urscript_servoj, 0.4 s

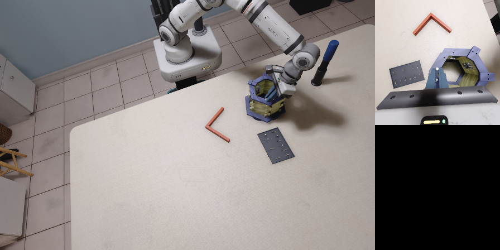R joints -36 42 77 -16 80 140, 554 284 148, -9 -40 -91, -99 16 3, 6. Torso joints 419. Base. Camera 1062 -42 937, -53 -2 -85, 23 96 -17
servoj([-0.6254, 0.7345, 1.3503, -0.2741, 1.3955, 2.4420])
rq_move(241)
set_torso([0.419])
set_base([0.000, 0.000, 0.0000])

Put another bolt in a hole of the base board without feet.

servoj([-0.6251, 0.7349, 1.3516, -0.2742, 1.3930, 2.4420])
rq_move(206)
set_base([0.000, 0.000, 0.0003])
